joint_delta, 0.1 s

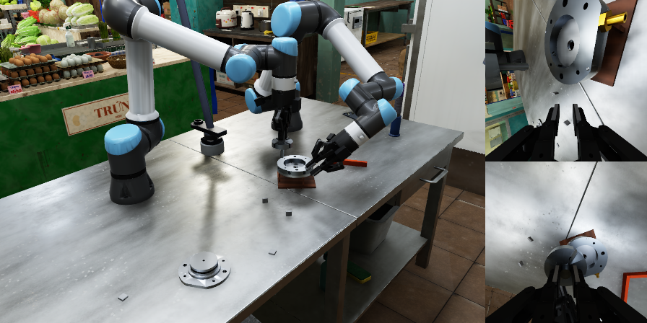R joints 32 6 106 111 90 11, 415 -36 198, -2 -2 -100, -36 93 -1, 17. L joints 15 33 91 95 47 -39, 526 -9 97, -52 -57 -64, 43 48 -77, 20. Camera 1184 -959 673, -65 62 -43, 70 71 -4

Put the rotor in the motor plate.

R527538457499497515483
